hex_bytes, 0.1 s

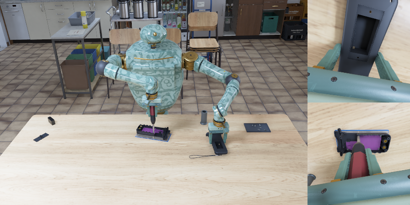R -42 904 1488, 0 100 3, -100 0 8, 30. L 335 1050 1401, 0 100 0, -100 0 -5, 73. Base. Camera 1078, -2 48 87, 100 4 0

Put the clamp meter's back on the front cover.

7FE7FE7E4800800800FFF8007F77E68008008006E1800800800
